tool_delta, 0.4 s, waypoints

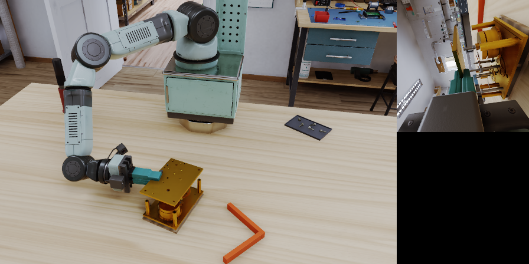R -113 621 691, 98 -1 -21, 1 100 -1, 5. Camera 719, 0 56 83, 100 0 0

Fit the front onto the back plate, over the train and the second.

R500503501502500500495
